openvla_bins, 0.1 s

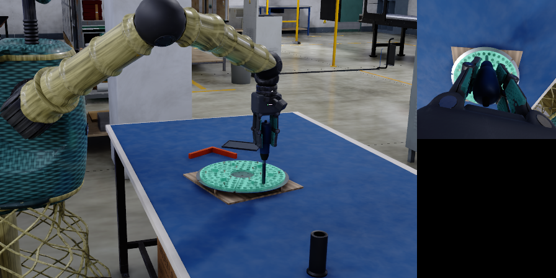R 175 2 1689, 0 96 29, -96 8 -27, 34. Base. Camera 646, 0 -96 -27

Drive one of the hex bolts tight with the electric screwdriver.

128 128 128 128 128 128 55 128 128 128
